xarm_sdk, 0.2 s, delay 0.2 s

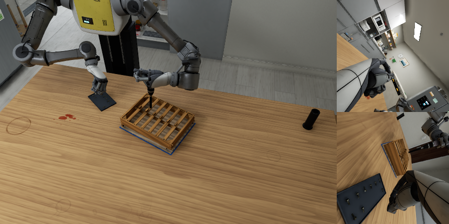R 472 123 833, 51 -19 -84, 31 95 -2, 0, tips 19 45 123, 20 56 123, 7 49 68, -11 46 61. L 513 395 1089, -35 -92 19, -93 36 0, 0, tips 25 -82 121, 26 -86 104, 5 -34 65, -13 -34 62. Base. Camera 1395 764 1816, -66 -18 -73, -25 97 -1
right.set_servo_cartesian([472.1, 122.8, 833.4, -178.6, 32.8, 162.5])
right.set_gripper_position(0)
right.move_thumb(18.6, 44.5, 122.6)
right.move_index(19.7, 55.8, 123.2)
right.move_middle(7.1, 48.9, 68.2)
right.move_ring(-11.0, 46.2, 60.5)
left.set_servo_cartesian([513.4, 394.5, 1088.7, -0.6, -79.1, 69.6])
left.set_gripper_position(0)
left.move_thumb(24.9, -81.8, 120.8)
left.move_index(25.8, -86.4, 103.8)
left.move_middle(5.0, -34.4, 65.0)
left.move_ring(-12.7, -33.7, 61.5)
base.move(0.0, 0.0, 0.0)

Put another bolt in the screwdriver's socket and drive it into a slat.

right.set_servo_cartesian([487.0, 132.0, 862.9, -181.1, 55.1, 172.6])
right.move_thumb(19.6, 50.3, 120.4)
right.move_index(20.4, 50.7, 120.2)
right.move_middle(7.0, 48.4, 68.6)
right.move_ring(-11.0, 46.2, 60.4)
left.set_servo_cartesian([513.4, 301.7, 1112.3, -3.6, -78.9, 60.8])
left.move_thumb(28.2, -95.3, 109.7)
left.move_index(24.9, -80.1, 103.8)
left.move_middle(5.2, -39.2, 60.2)
left.move_ring(-12.7, -36.5, 59.0)
base.move(0.1, -0.2, 0.0)
